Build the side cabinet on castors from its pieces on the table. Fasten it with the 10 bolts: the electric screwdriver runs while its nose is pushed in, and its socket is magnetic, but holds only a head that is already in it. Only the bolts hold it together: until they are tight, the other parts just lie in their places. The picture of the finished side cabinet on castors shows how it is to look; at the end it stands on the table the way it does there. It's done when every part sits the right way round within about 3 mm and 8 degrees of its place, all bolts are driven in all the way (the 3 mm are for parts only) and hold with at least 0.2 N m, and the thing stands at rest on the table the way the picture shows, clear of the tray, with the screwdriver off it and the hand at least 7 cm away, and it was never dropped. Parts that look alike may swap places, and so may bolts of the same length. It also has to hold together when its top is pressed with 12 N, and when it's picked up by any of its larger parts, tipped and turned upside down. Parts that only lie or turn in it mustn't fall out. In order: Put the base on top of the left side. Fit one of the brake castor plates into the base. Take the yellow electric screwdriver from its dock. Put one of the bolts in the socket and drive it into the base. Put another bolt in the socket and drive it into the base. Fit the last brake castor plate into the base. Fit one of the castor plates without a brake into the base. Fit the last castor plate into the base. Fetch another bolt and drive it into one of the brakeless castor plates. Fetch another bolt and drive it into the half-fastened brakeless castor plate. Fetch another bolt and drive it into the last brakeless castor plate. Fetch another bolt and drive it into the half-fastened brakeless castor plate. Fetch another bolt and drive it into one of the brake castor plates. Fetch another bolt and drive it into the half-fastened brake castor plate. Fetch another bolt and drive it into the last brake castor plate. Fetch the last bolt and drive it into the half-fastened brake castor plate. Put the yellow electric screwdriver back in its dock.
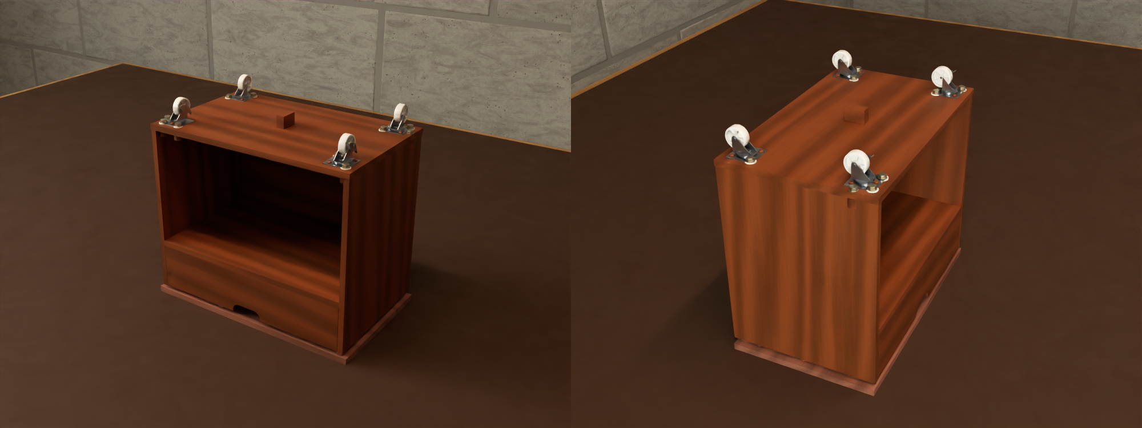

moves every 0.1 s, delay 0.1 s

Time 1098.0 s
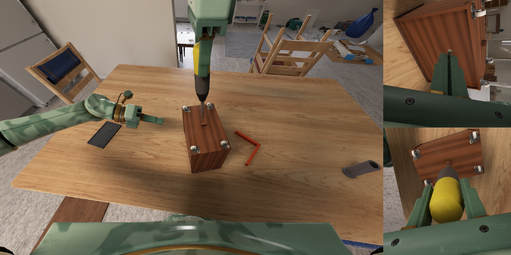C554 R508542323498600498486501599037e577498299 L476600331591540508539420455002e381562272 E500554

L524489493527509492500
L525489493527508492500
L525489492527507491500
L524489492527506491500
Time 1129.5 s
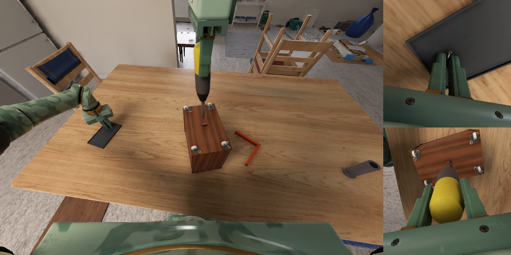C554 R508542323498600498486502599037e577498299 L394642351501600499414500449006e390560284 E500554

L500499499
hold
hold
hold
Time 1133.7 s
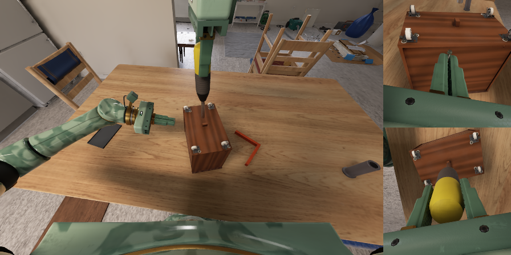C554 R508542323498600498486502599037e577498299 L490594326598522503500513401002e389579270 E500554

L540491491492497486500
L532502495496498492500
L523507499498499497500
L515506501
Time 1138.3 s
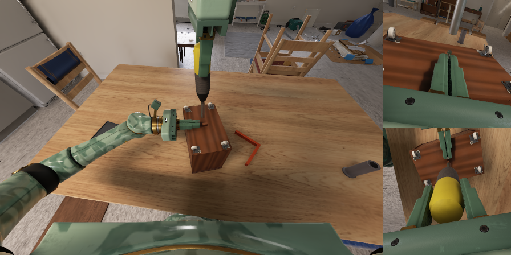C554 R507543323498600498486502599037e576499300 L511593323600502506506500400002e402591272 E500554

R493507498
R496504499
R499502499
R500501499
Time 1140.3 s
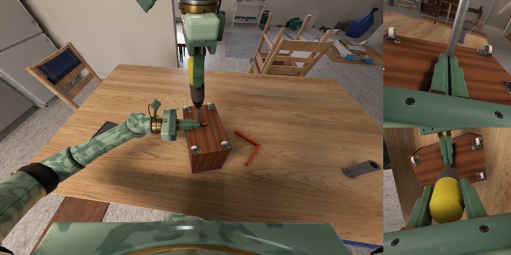C554 R505549323499600499486501599037e575501301 L511593323600502506506500400001e402591272 E500554

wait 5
R500499499 L500500499500500500509
L500501499
hold
hold
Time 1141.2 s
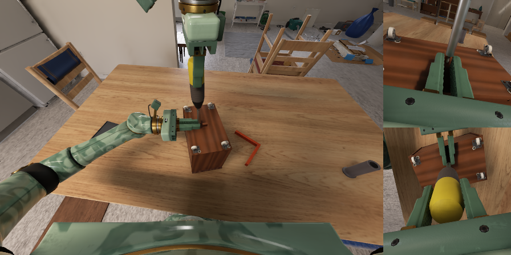C554 R505549323499600498486502599037e575502301 L511593323600502506506501400010e402591272 E500554

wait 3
R500495500
R500490500
R504484499500500503500
R513480498500500507500
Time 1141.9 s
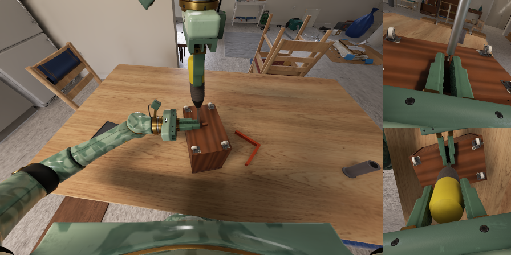C554 R505547323498600498486502599037e575501301 L511593323600502506506501400010e402591272 E500554

R525482492500500507500 L500501500
R537488482499500504500
R542494473
R544498469
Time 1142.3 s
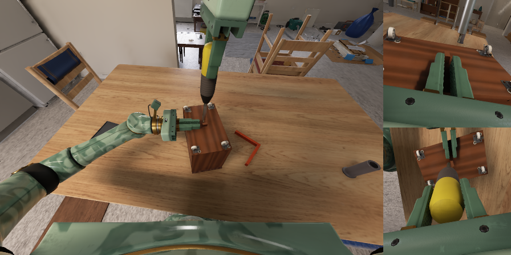C554 R517541318490599498486501599037e593501296 L511593323600502506506501400010e402591272 E500554

R540502471
R533506476
R522510485
R510512493
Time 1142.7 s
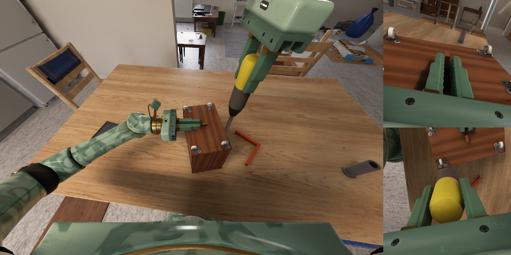C554 R531542308490599498486501599037e605503290 L511593323600502506506501400010e402591272 E500554

R502509498
hold
hold
hold
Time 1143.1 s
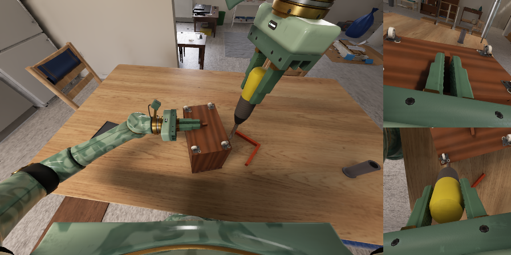C554 R533546307490599497486502599037e608506290 L511593323600502506506501400010e402591272 E500554

hold
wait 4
R499501500
R498504500
R498504500
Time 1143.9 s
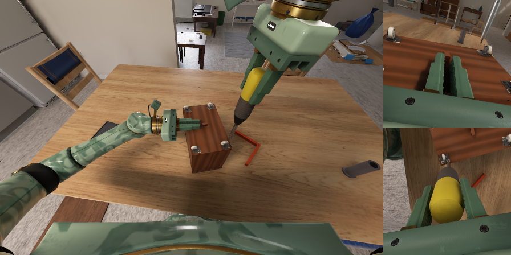C554 R533547307490599497486502599037e608506290 L511593323600502506506501400010e402591272 E500554

R499503500
R499503500
R499502499
R499501498
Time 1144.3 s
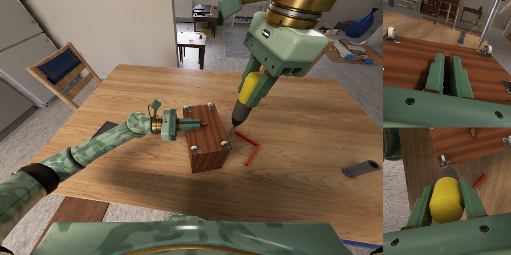C554 R532549307490599497486502599037e607507291 L511593323600502506506501400010e402591272 E500554

R499500499
R499500500
R500500500
R500500500
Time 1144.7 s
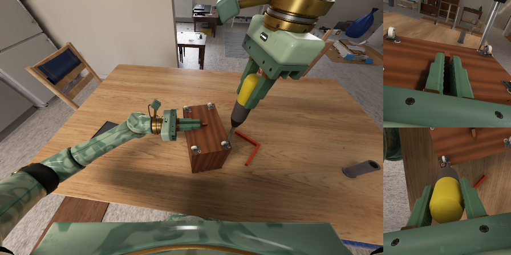C554 R532550307490599497486502599037e607507291 L511593323600502506506501400010e402591272 E500554

R500500500
R500501500
R500501499
R500501499
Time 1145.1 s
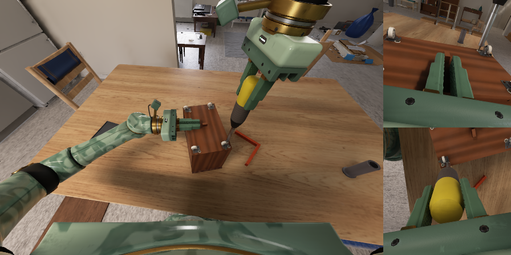C554 R532551307490599497486502599037e607508291 L511593323600502506506501400010e402591272 E500554

R500501500
R500502500
R499504499
R499503499
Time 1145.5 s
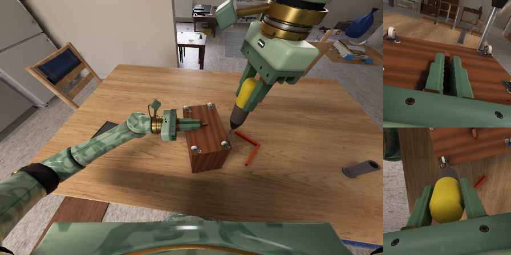C554 R532552307490599497486502599037e607508292 L511593323600502506506501400010e402591272 E500554

R500498500 L500500500
R501498500
hold
hold
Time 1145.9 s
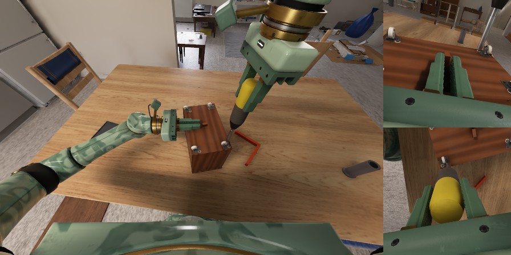C554 R532552307490599497486502599037e607508292 L511593323600502506506500400010e402591272 E500554

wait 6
R499499499
R498500499
R497499499
R498500498500500501500
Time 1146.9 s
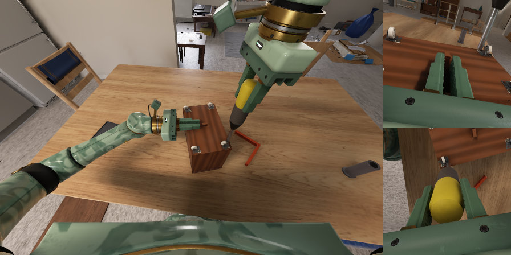C554 R532552306491600497486501599037e607508292 L511593323600502506506500400010e402591272 E500554

R500500496
R503500497
R504500500
R502500503
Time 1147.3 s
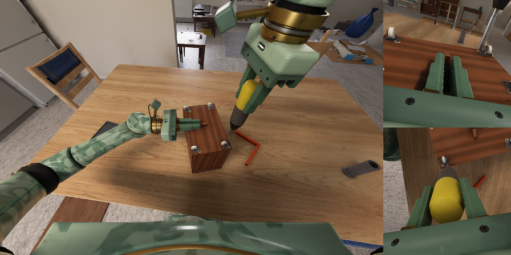C554 R532552306490600498486500599037e608508291 L511593323600502506506500400010e402591272 E500554

R499500504
R497500503
R496500501
R498500499
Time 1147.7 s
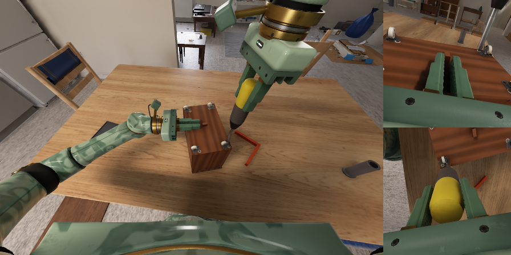C554 R532552307491600496486502599037e607509292 L511593323600502506506500400010e402591272 E500554

R500500497
hold
R500500500
R500500501
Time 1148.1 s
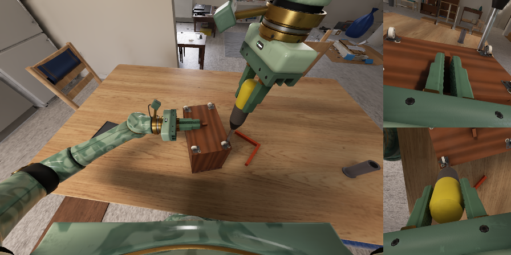C554 R532552306491600498486501599037e607508292 L511593323600502506506501400010e402591272 E500554

R500502500
hold
R500502500
R500502500
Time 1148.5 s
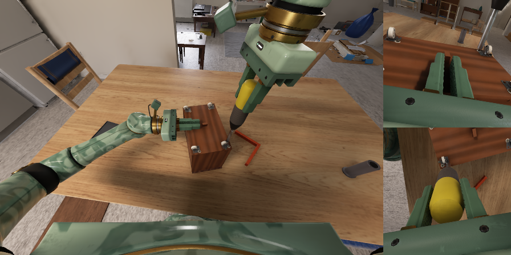C554 R532552307491600497486501599037e607509292 L511593323600502506506501400010e402591272 E500554

hold
R500502500
hold
hold
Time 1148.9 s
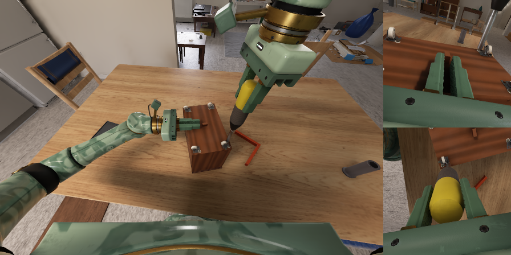C554 R532553307491600497486502599037e607509292 L511593323600502506506501400010e402591272 E500554

hold
hold
hold
hold
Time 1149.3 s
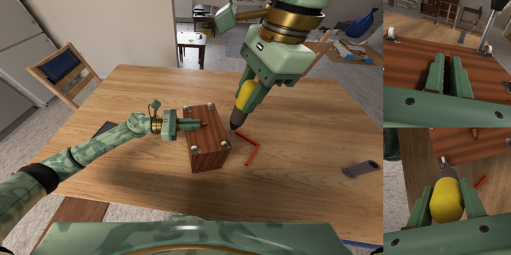C554 R532553307490600497486502599037e608509292 L511593323600502506506501400010e402591272 E500554

hold
R499502500
hold
R500502500
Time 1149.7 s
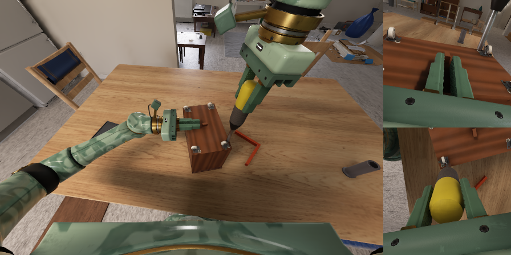C554 R532553307491600497486502599037e607509292 L511593323600502506506501400010e402591272 E500554

hold
hold
hold
R500501499
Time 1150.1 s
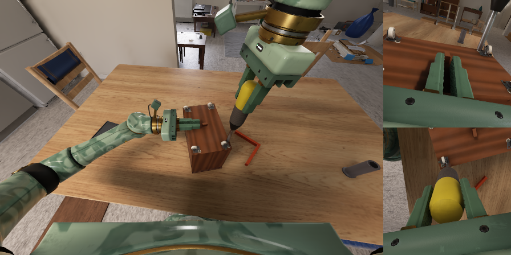C554 R532553307490599497486502599037e608509292 L511593323600502506506501400010e402591272 E500554

hold
R500501500
hold
hold
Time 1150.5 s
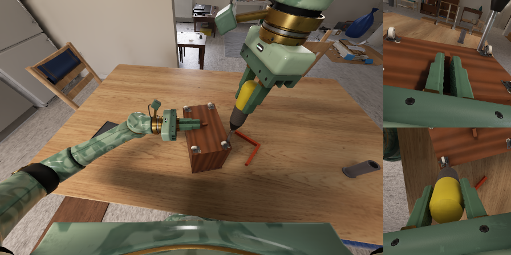C554 R532553307490599497486502599037e608509292 L511593323600502506506501400010e402591272 E500554

hold
hold
hold
hold
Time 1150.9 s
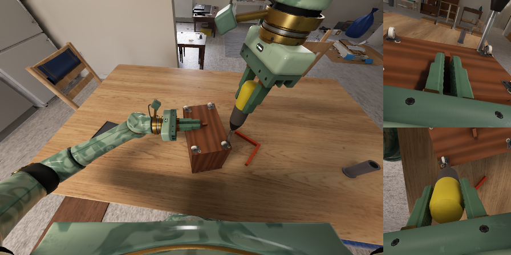C554 R532553307490599497486502599037e608509292 L511593323600502506506500400010e402591272 E500554

R499502499
hold
R500502500
hold
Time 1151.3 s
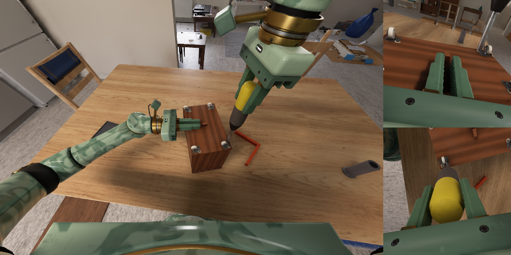C554 R532553307491600497486501599037e608509292 L511593323600502506506500400010e402591272 E500554

R500502500
hold
hold
R499502500
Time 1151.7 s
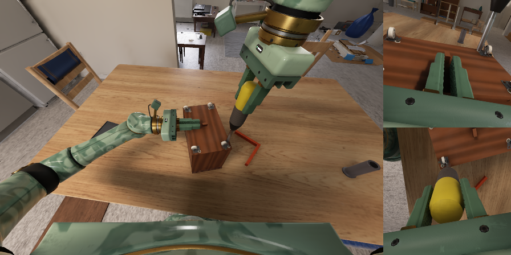C554 R532553307490599497486501599037e608509292 L511593323600502506506500400010e402591272 E500554

hold
R500502500
hold
R500502500
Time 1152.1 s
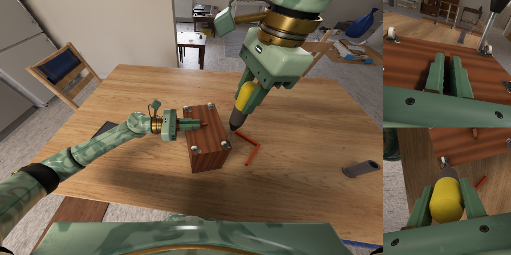C554 R532554307490600497486502599037e608509292 L511593323600502506506500400010e402591272 E500554

R500502500
hold
R500501500
hold
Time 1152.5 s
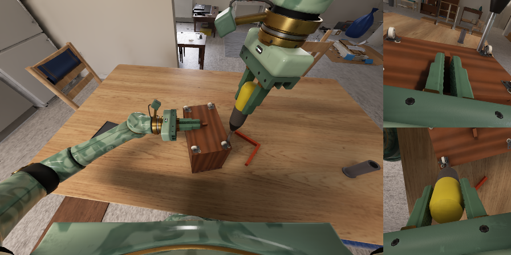C554 R532554307490599497486502599037e608510292 L511593323600502506506500400010e402591272 E500554

R500502499
hold
hold
hold
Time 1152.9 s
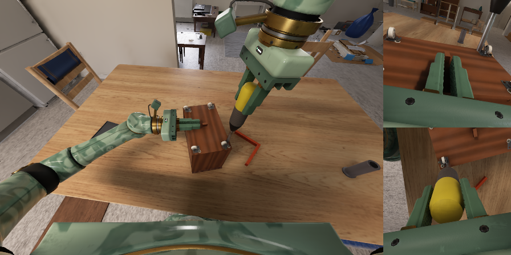C554 R532554306490599497486501599037e608510292 L511593323600502506506500400010e402591272 E500554

hold
hold
hold
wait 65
R500501500
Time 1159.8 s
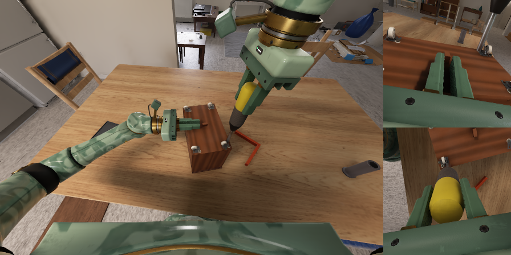C554 R532554306490599497486501599037e608510292 L511593323600502506506500400010e402591272 E500554

R500499500
R500497500 L500501500
R500495500
R500493500
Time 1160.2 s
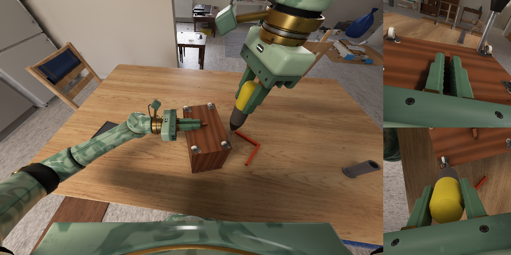C554 R532553307490599497486501599037e608509292 L511593323600502506506501400010e402591272 E500554

R500491500
R500490499
R500489499
R503486499500501500500 L498500499
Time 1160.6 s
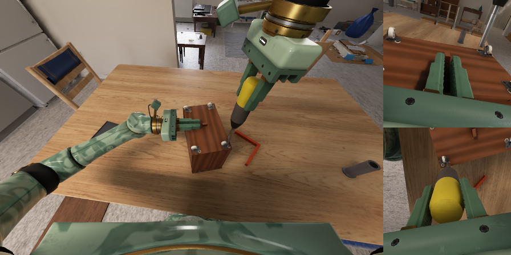C554 R532550306490599497486502599037e608508291 L511593323600502506506501400010e402591272 E500554

R513484499500503500500 L494497499
R526486498500506500500 L488492499
R540494496501509500500 L481486498
R550502494500511500500 L473482498500500500509
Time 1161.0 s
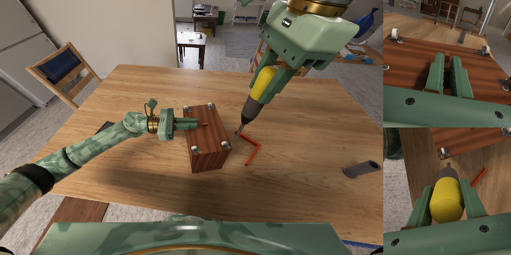C554 R540545306490599498492501600037e612506287 L507591323600502506506500400010e400590271 E500554

R555506495500511499500 L463480498
R554507496500511499500 L455480497500500500510
R553508496500512499500 L449481497
R552507495500512499500 L449483497500501499510
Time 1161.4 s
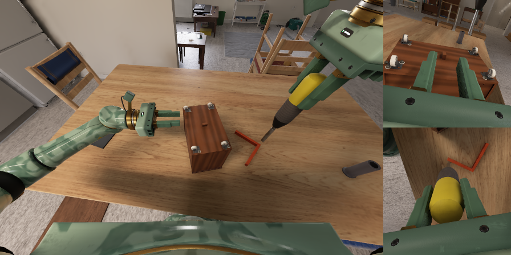C554 R562548305490599500508501600037e627513273 L491583322600503507507500400029e389583265 E500554

R554507495500512499500 L450484497
R555506495500512499500 L451484498500501499508
R555507494500512500500 L455485499
R555507494500512500500 L461487500501500499503
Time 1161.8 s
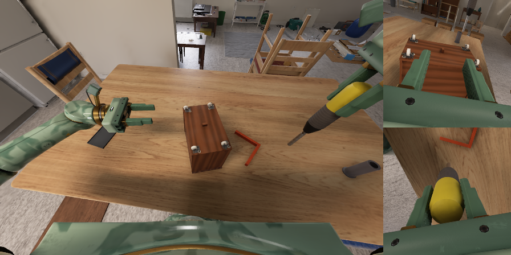C554 R584552304491600502525501597037e637522257 L470577321600502506506500400047e379575256 E500554

R555508494500512499500 L472490499
R555508495499512499500 L483494499
R555507497500512500500 L492498499500501500500
R555507497500511500500
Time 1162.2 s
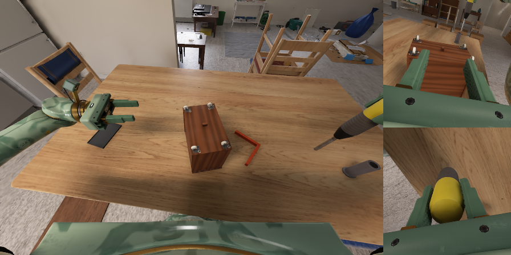C554 R607555302491600503541501591037e642532244 L460573321600502506506501400050e375569252 E500554

R556509496500511499500 L500500500
R555511495500512499500
R555510494500512499500
R554507494500512500500
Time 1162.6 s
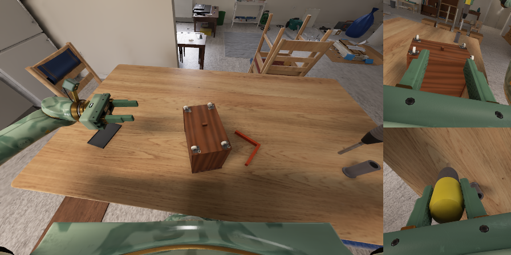C554 R630560301491600505555501583037e643539235 L460574321600502506506501400050e375569252 E500554

R554506494500512500500e500499490
R553506495500512499500
R553506495500512499500e500493496
R552507495500511499500 Le497499501
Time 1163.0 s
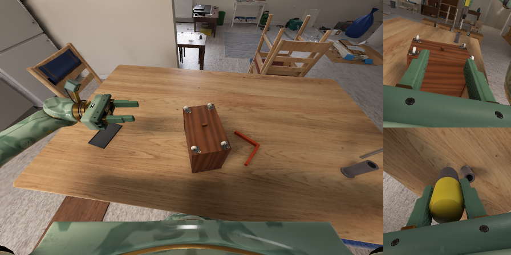C554 R652565299492599506569501573037e643541232 L460575321600502506506501400050e375570252 E500554

R549505496500510499500e500493505
R541506498500509499500 Le498501500
R525505498e500493503
R511509497500503499500 Le498504500
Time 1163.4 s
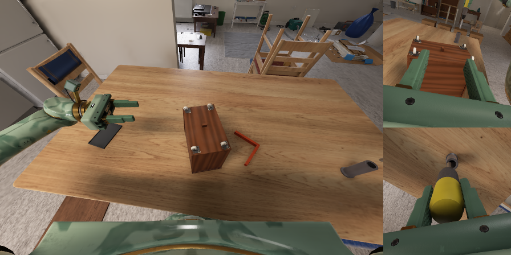C554 R671567298492599507578501562037e643539234 L460575321600502506506501400050e375568252 E500554

Re500496497
R500501500 Le499503500
Re500495499
Le499504500
